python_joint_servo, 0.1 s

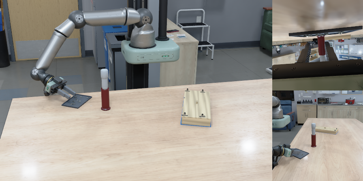R joints 81 81 16 62 35 86 37, 353 -441 39, 57 73 -37, -79 61 0, 36. Torso joints 565. Base. Camera 2040 -420 771, -90 17 -39, 19 98 0
arm.servo_j([1.421, 1.420, 0.284, 1.080, 0.605, 1.499, 0.650])
arm.gripper.move(0.036)
torso.move(0.565)
base.move(0.000, 0.000, 0.000)

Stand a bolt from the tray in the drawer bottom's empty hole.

arm.servo_j([1.421, 1.422, 0.284, 1.081, 0.607, 1.494, 0.649])
arm.gripper.move(0.012)
